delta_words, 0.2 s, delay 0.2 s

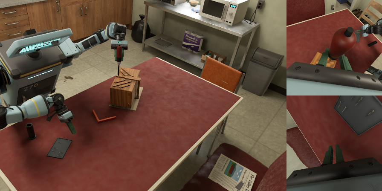R -319 1057 1045, 48 80 -36, -54 59 59, 10. L -94 782 1461, 5 69 -72, -100 -1 -7, 33. Base. Camera 1174, 5 59 81, 100 -8 0

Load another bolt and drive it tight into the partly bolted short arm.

R left 54 down 34 near 2 tipaway 22 cw 32 tipleft 8 L right 25 down 32 away 75 tipaway 0 close 10 B500500500
